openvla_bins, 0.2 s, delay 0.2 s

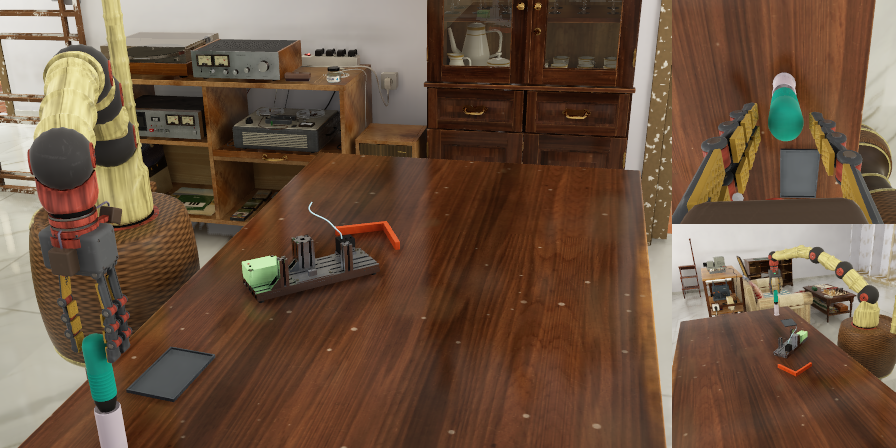R -347 168 1171, 5 92 39, -95 -8 29, 54. Base. Camera 809, -4 -92 -39

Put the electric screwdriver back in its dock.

127 123 125 128 128 128 104 128 128 128
